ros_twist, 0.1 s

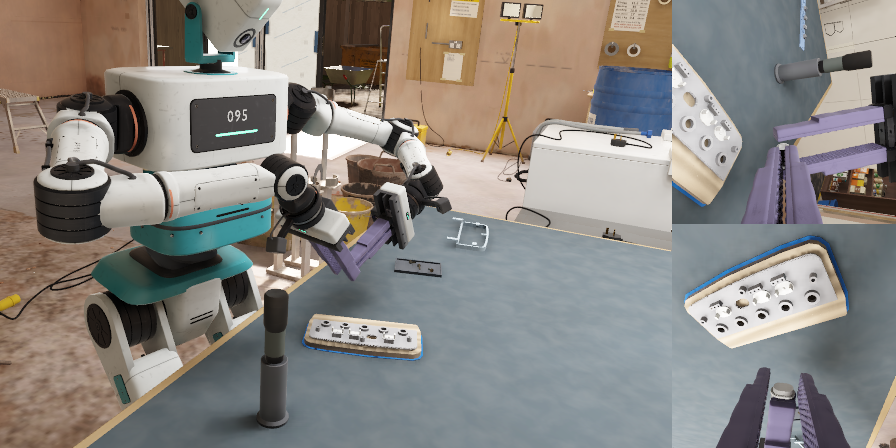R 381 62 135, 0 64 -77, -100 0 0, 28. L 379 88 142, 3 -90 -44, 1 -44 90, 4. Base. Camera 1008 -716 566, -61 72 -33, 75 66 6

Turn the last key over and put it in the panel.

right_twist: {linear: {x: 0.000, y: 0.000, z: 0.000}, angular: {x: 0.00, y: 0.00, z: 0.00}}
right_gripper: {position: 0.037}
left_twist: {linear: {x: 0.000, y: 0.000, z: 0.000}, angular: {x: 0.00, y: 0.00, z: 0.00}}
left_gripper: {position: 0.000}
cmd_vel: {linear: {x: 0.000, y: 0.000}, angular: {z: 0.00}}
